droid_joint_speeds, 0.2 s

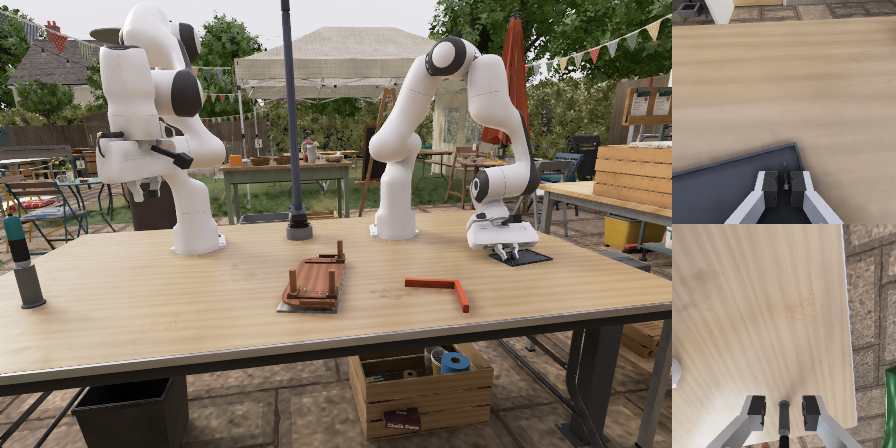R joints 26 -11 -22 140 -5 50 -66, 520 -329 271, 0 0 -100, 96 -28 0, 30. L joints -43 24 0 148 126 45 9, 410 595 20, 76 -7 -65, -9 -100 0, 11. Camera 1301 -38 380, -96 13 -25, 14 99 -3

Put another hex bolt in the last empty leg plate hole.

[0.00, 0.00, 0.00, 0.00, 0.00, 0.00, 0.00, 0.62, 0.00, 0.00, 0.00, 0.00, 0.00, 0.00, -0.01, 1.00]
